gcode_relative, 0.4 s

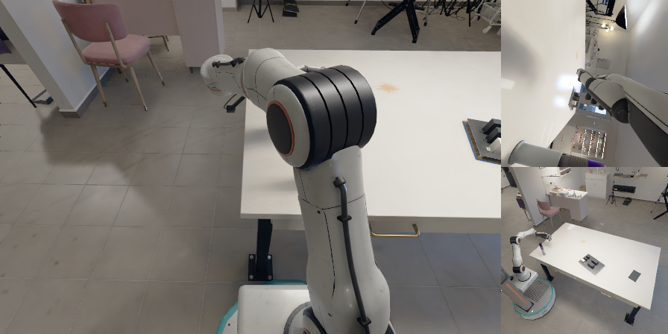R 580 -32 145, -50 -74 -45, 79 -61 12, 0, tips 91 136 113, 33 114 149, 7 119 158, -19 112 150, -45 97 130. Base. Head 0 50. Camera 19 157 592, 64 0 -77, 0 -100 0

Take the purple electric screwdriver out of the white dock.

G91 G1 X-12.7 Y55.6 Z-1.6 A-2.8 B8.8 C4.2 S0.0
